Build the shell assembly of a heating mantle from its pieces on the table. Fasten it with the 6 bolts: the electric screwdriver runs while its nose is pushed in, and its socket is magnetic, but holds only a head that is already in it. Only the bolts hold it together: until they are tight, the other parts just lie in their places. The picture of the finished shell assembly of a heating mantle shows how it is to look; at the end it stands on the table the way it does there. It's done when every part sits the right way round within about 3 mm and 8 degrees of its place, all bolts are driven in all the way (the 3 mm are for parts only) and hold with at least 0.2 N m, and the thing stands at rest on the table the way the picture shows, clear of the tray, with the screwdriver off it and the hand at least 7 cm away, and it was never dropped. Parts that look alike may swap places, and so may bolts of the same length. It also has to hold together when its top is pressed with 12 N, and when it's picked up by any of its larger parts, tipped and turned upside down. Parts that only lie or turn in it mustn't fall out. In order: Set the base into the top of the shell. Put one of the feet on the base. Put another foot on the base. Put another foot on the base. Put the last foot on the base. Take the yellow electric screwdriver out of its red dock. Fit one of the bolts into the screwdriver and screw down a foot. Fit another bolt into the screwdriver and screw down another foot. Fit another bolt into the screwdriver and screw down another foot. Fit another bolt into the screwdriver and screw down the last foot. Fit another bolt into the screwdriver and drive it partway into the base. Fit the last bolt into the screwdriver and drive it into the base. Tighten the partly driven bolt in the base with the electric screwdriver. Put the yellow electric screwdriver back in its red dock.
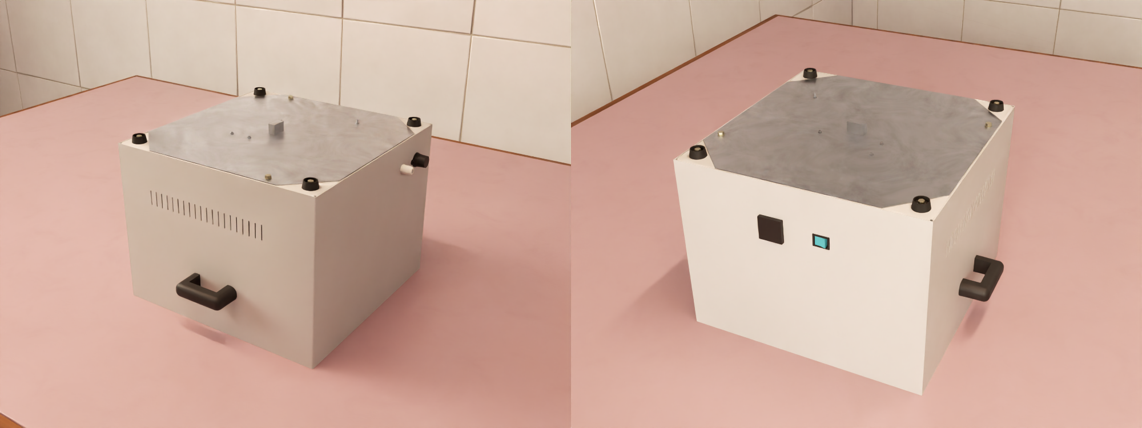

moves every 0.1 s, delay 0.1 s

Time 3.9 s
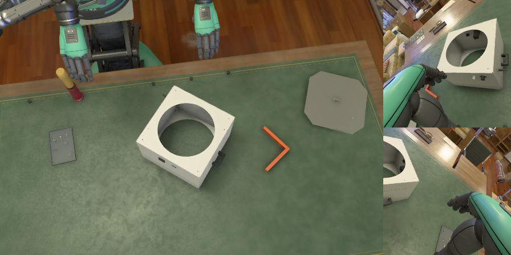C569 R423727395500600500515500401096t515488623i521606624m504606625r487607622l472604602e341713416 L511736422500600500485500599096t515512623i521394624m504394625r487393622l472396602e532749499

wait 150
B498501500
B490506500
B480512500
B472517500
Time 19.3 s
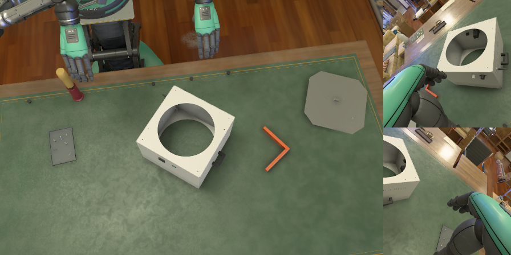C569 R424728398500600501515501401096t515488623i521606624m504606625r487607622l472604602e343713420 L513737425500600501485499599096t515512623i521394624m504394625r487393622l472396602e533749504

B472517500
B479513500
B490506500
B498505500
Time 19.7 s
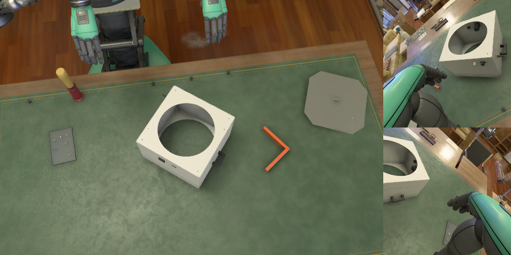C569 R430726410499600499515499401096t515488623i521606624m504606625r487607622l472604602e347713429 L518736437500600499485501599096t515512623i521394624m504394625r487393622l472396602e537749513

L497501494 B501509500
B501516500
B501523501
B501530501
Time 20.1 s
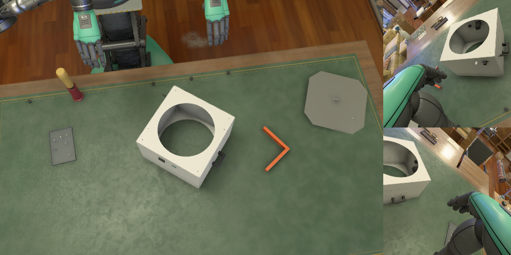C569 R435727409500600500515500401096t515488623i521606624m504606625r487607622l472604602e353713430 L523736436500600500485500599096t515512623i521394624m504394625r487393622l472396602e543749514

B502536500
B503540500
B503545500
B503550500
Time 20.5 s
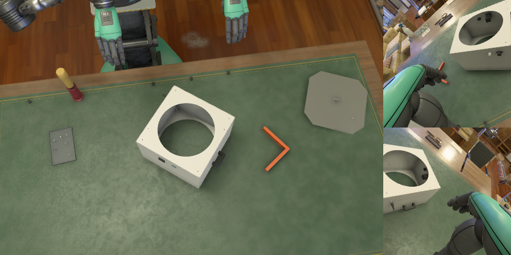C569 R451727410500600500515500401096t515488623i521606624m504606625r487607622l472604602e370713431 L539736438500600500485500599096t515512623i521394624m504394625r487393622l472396602e560749516

B503555500
B504558500
B504561500
B504563501
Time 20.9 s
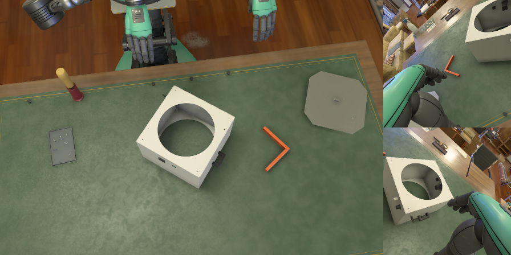C569 R472727413500600500515500401096t515488623i521606624m504606625r487607622l472604602e387713433 L560736440500600500485500599096t515512623i521394624m504394625r487393622l472396602e577749517

B503564501
B503565500
B504565500
B504564500
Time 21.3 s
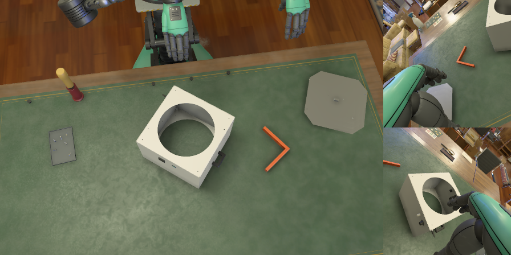C569 R499727415500600500515500401096t515488623i521606624m504606625r487607622l472604602e414713436 L587736443500600500485500599096t515512623i521394624m504394625r487393622l472396602e604749520

B504562501
B503561500
B503558500
R499499501 B503554500
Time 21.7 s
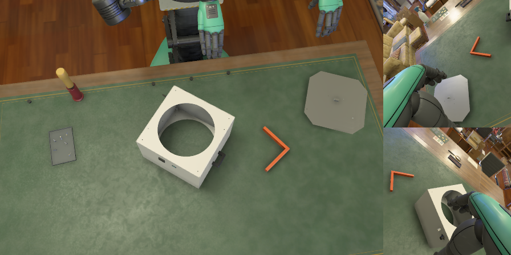C569 R528727418499600500515500401096t515488623i521606624m504606625r487607622l472604602e446713439 L616736446500600500485500599096t515512623i521394624m504394625r487393622l472396602e636749523

B503550501
B503546500
B502541500
B502535500
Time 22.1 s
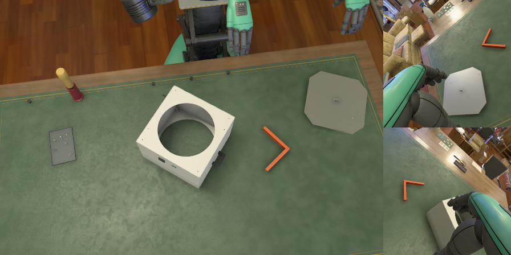C569 R546727420499600500515500401096t515488623i521606624m504606625r487607622l472604602e462713440 L634736448500600500485500599096t515512623i521394624m504394625r487393622l472396602e651749525

B502529500
B502522500
B501516500
B500509500
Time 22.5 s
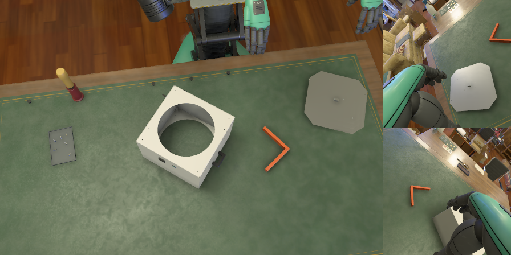C569 R558727421499600500515500401096t515488623i521606624m504606625r487607622l472604602e476713442 L646737449500600500484500599096t515512623i521394624m504394625r487393622l472396602e665749526

hold
hold
hold
hold
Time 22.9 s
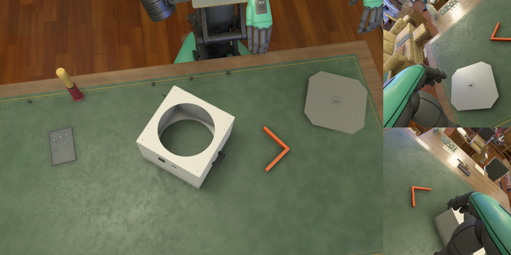C569 R558727421500600500515500401096t515488623i521606624m504606625r487607622l472604602e477713442 L646736449500600500484500599096t515512623i521394624m504394625r487393622l472396602e666749527

hold
hold
hold
hold
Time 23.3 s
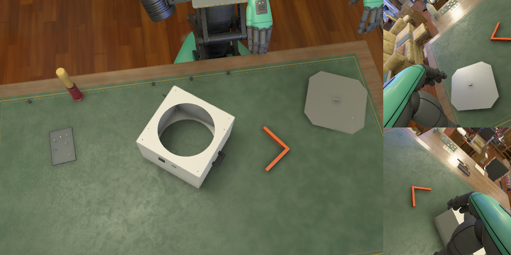C569 R559727421500600500515500401096t515488623i521606624m504606625r487607622l472604602e477713442 L647736449500600500484500599096t515512623i521394624m504394625r487393622l472396602e666749527

hold
hold
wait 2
Ri498500500m500487500r500495501
Ri496500500m500461491r500472499l501485506
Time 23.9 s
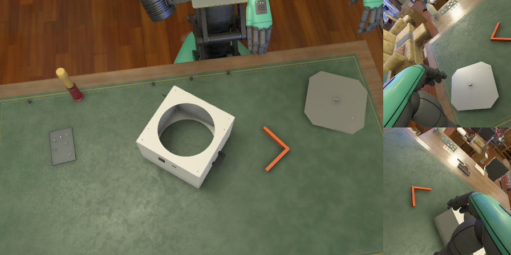C569 R558727421500600500515500401096t515488623i521606624m504606625r487607622l472604602e476713442 L647736449500600500484500599096t515512623i521394624m504394625r487393622l472396602e666749527

Ri495500500m501443468r501440477l505454502
Rm502453453r502441452l507436478
Ri498500500m502476459r504465447l506452454
Rr502491467
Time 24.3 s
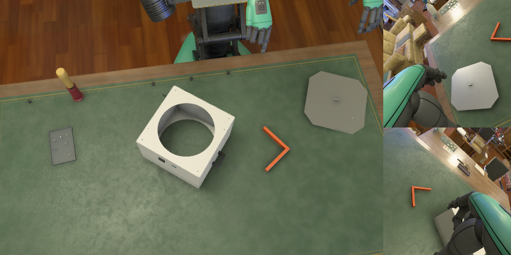C569 R558727421500600500515500401072t515488623i516604624m506545581r490540579l478540584e476713442 L646736449500600500484500599096t515512623i521394624m504394625r487393622l472396602e666749527

Rl501499479
Rr500500497l500502494
Rl500501497
Li499500500m500505500r500501500
Rr500500499l501500498 Li497500500m500529496r500518501l500505503
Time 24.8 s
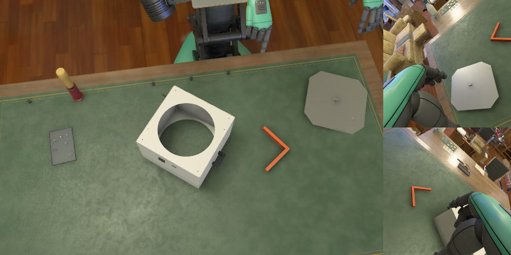C569 R558727421500600500515500401072t515488623i516605624m506543575r490540567l478539561e476713442 L646736449500600500484500599096t515512623i521394624m504395625r487393622l472396602e666749527

Li495500500m501554477r501547490l503533506
Li495500500m502553460r502563461l507560489
Lm502532455r502546449l507558460
Lm501511470r502519456l502531454
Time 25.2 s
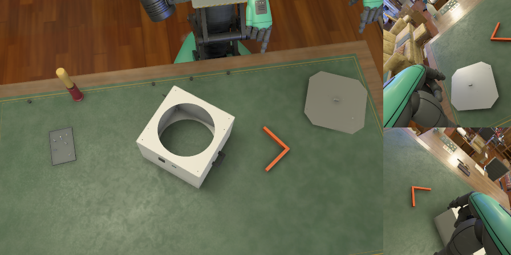C569 R558727421500600500515500401072t515488623i516605624m506543575r490540566l479539560e476713442 L647736449500600500484500599073t515512623i516395624m506454588r489458588l478455593e666749527

Ll501506468
Ll501500491
Lr500500498l501500496
hold
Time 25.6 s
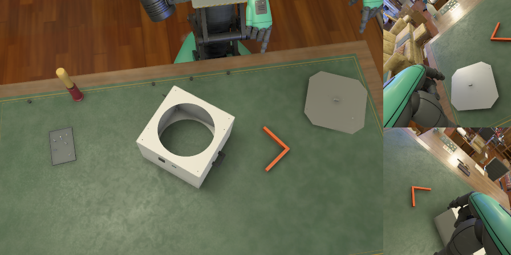C569 R558727421500600500515500401072t515488623i516605624m506543575r490540566l479539560e476713442 L646736449500600500484500599072t515512623i515395624m506456575r490460567l479462561e666749527

L500501499l500500498
L501507496500501500500l500500499
L503515492500503500500e499510501
L506528485500505501500e497518502
L509539479500506501500
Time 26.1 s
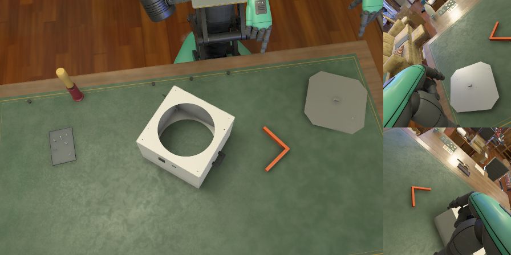C569 R558727421500600500515500401072t515488623i516605624m506543575r490540566l479539560e477714442 L648743445499600500488500599072t515512623i515395624m506456575r490460566l479461560e666753527

L510545476500507501500
L509547475500507501500
L510547475500507501500
L511546475500507501500
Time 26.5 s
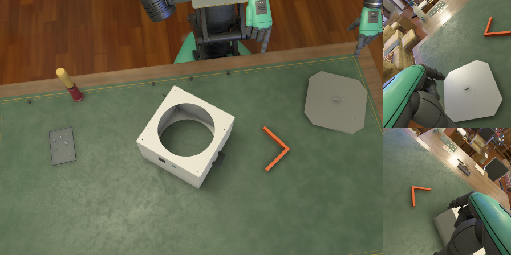C569 R558727421500600500515500401072t515488623i516605624m506543575r490540566l479539560e476713442 L652762435497600501498499600072t515512623i515395624m506456575r490460566l479461560e663764526

L511545475499507501500
L511544474499507500500
L511545474499508500500
L511545474499508501500
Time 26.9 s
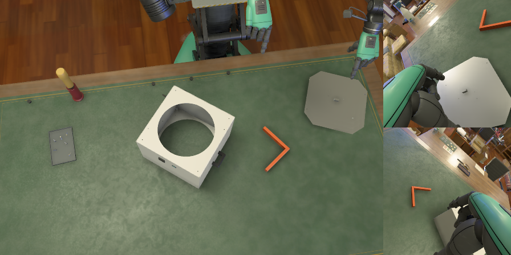C569 R558727421500600500515500401072t515488623i516605624m506543575r490540566l479539560e476713442 L657781425496600501509499600072t515512623i515395624m506456575r490460566l479461560e660769523

L510546474499507501500
L509545474499507501500t500497501i500509502
L508541477500506500500t500491502i500514502
L507535481500505500500t500489501i500516497
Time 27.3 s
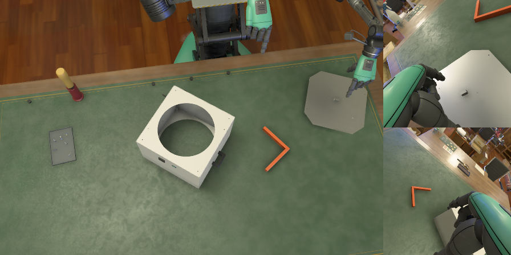C569 R559727421500600500515500401072t515488623i516605624m506543575r490540566l479539560e476713442 L661800414494600502519499598065t515509624i515403625m506456575r490460566l479461560e657775516

L505525486499504500500t500488501i500512493
L503515492t500491498i500511486
Lt500491493i501511486
L500501499t500489485i501510489
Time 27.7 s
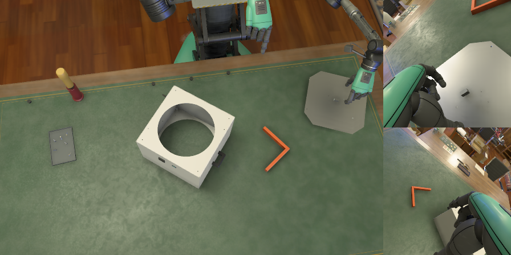C569 R558727421500600500515500401072t515488623i516605624m506543575r490540566l479539560e476713442 L663808410494600502523500597042t515495623i516420612m506456575r490460566l479461560e654777512

Lt500489484i501510495
Lt501490488i501509499
Lt501489494i501511500
Lt501490498i500505500
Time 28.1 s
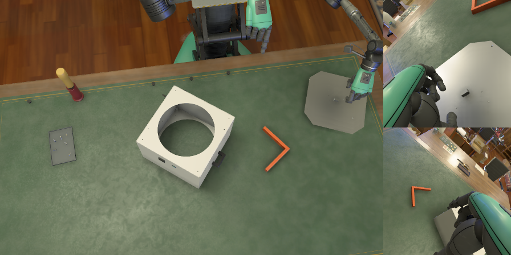C569 R558727421500600500515500401072t515488623i516605624m506543575r490540566l479539560e476713442 L662808410494600501523500597022t516481607i517432608m506456574r490460566l479461560e654777512

Lt501489500i501505500
hold
Lt501494500
Lt500502499i501504499m500500499r500500499
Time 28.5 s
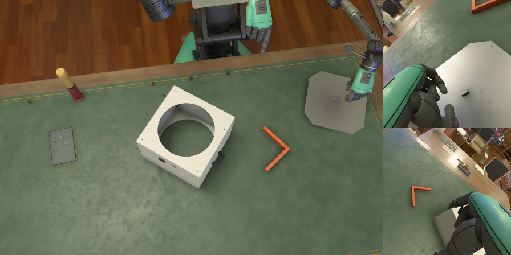C569 R558727421500600500515500401072t515488623i516605624m506543575r490540566l479539560e476713442 L662808410494600501523500597009t517470607i518437608m506456574r490460566l479461560e654777512

Lt500495496i501511495m500500497r500500497l500499498
Lt501487493i503516491l501500497
Lt502485493i503514492m500500497r500500497l501499497
Lt500503502i498491504m500500502r500500502l500500502
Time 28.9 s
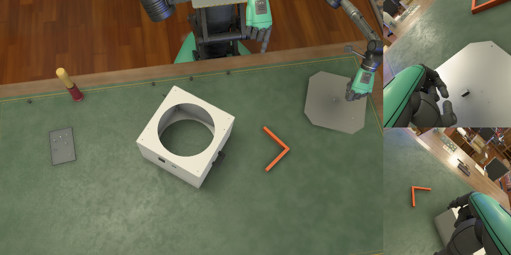C569 R558727421500600500515500401072t515488623i516605624m506543575r490540566l479539560e476713442 L662808410494600501523500597000t518462602i521449602m506456571r490460563l479461557e654777512

Lt499507505m500500503r500500502l500500502
Lt499507504m500500502
Lm500500501r500500501l500500501
hold
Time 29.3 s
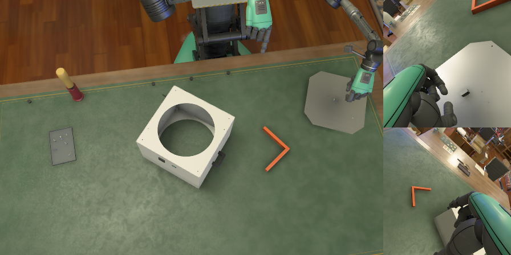C569 R558727421500600500515500401072t515488623i516605624m506543575r490540566l479539560e476713442 L662808410494600501523500597007t517468606i518437608m506457574r490460566l478461560e654777512

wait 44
L498501500
L496503499
L491507498500501500500
L488511497
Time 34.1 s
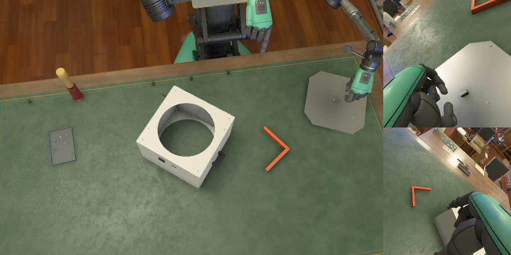C569 R558727421500600500515500401072t515488623i516605624m506543575r490540566l479539560e476713442 L662808410494600501523500597007t517468606i518437608m506457574r490460566l478461560e654778512

L486515496
L486516496
L490515497
L495513499
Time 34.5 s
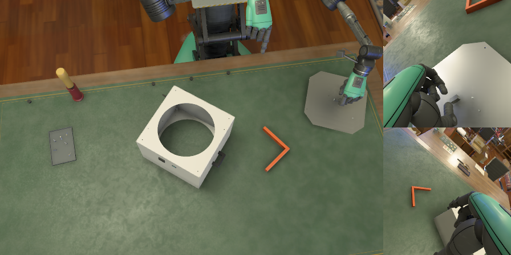C569 R558727421500600500515500401072t515488623i516605624m506543575r490540566l479539560e476713442 L656815408494600502524500597007t517468606i518437608m506457574r490460566l478461560e652781511

L499509500
L500506500
hold
hold
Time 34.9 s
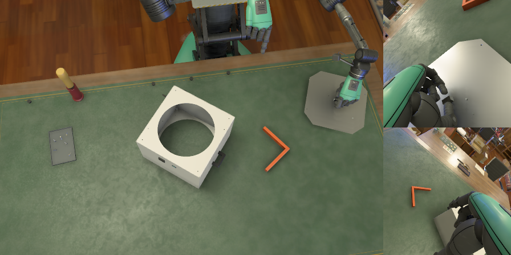C569 R558727421500600500515500401072t515488623i516605624m506543575r490540566l479539560e476713442 L655819408494600501524500597007t517468606i518437608m506457574r490460566l478461560e651782512

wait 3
L500500500
L499501500
L499503500
L500503500
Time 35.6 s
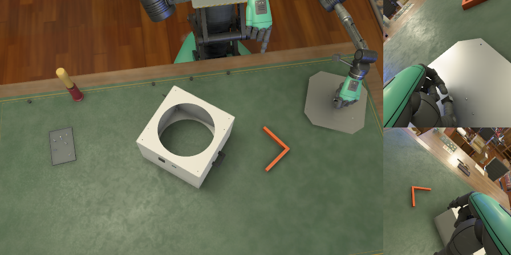C569 R558727421500600500515500401072t515488623i516605624m506543575r490540566l479539560e476713442 L655819408494600501524500597007t517468606i518437608m506457574r490460566l478461560e651782512

L500503500
L500503501
L500503501
L500499500
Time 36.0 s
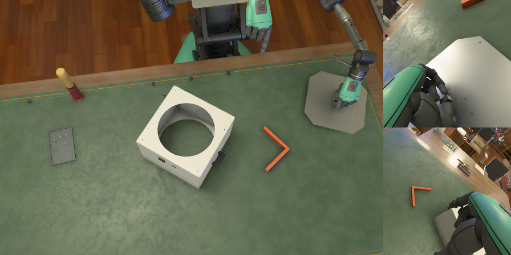C569 R558727421500600500515500401072t515488623i516605624m506543575r490540566l479539560e476713442 L655820408494600501524500597006t517468606i518437607m506457574r490460566l478461560e651782512

hold
Lt501501501
Lt500501501
hold
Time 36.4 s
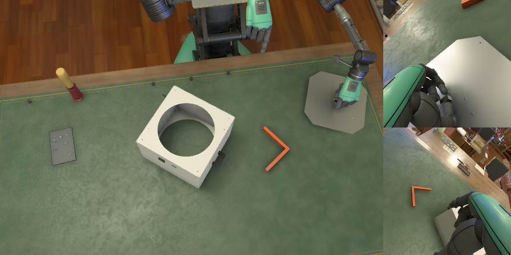C569 R558727421500600500515500401072t515488623i516605624m506543575r490540566l479539560e476713442 L655820408494600501524500597007t518469606i518437608m506457574r490460566l478461560e651782512

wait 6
Lt500498500
L501501501t500497499i500502499m500500499r500500499l501500499
Lt500496499i500503499m500500497r500500497l501500497
Lt500497499i500503499
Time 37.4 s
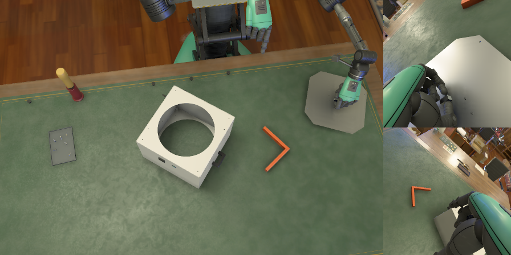C569 R558727421500600500515500401072t515488623i516605624m506543575r490540566l479539560e476713442 L655820408494600501524500597004t518466606i518439607m506457573r490460565l479461559e651782512

Li500503499m500500497r500500497
Lt500498499m500500497r500500497l500500498
Lm500500497r500500497l500500498
Lt500498500i500502500m500500497r500500497l500500498
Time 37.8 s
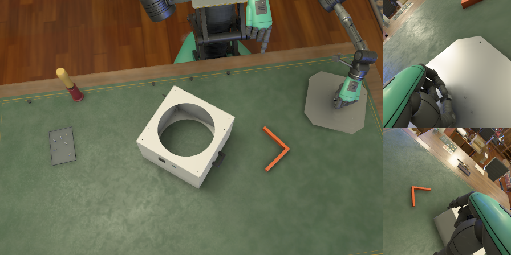C569 R558727421500600500515500401072t515488623i516605624m506543575r490540566l479539560e476713442 L655820408494600501524500597000t517464605i518441606m506457569r490460561l479461555e651782512

Lm500500497r500500497l500499498
Lm500500497r500499498l500499498
Lt500498500i500502500m500499498
Lt500497499m500499498r499499499l500499499
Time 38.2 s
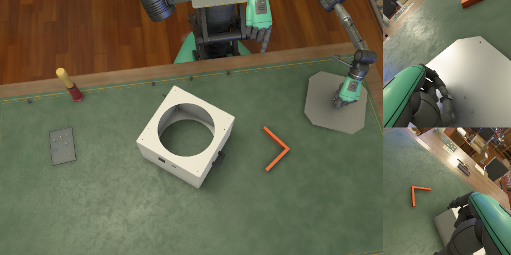C569 R558727421500600500515500401072t515488623i516605624m506543575r490540566l479539560e476713442 L655820408494600501524500597000t517463605i519443607m506456565r490459558l478459553e651782512

L500501500r499499499l500499499
Li500502499
Lr500499499
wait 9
Lt501493497i501506497m500500501r500500501l501500501
Lt502487493i502512493
Lt502483491i503515491r500499500l501500500
Lm500500499r500499498l500500499
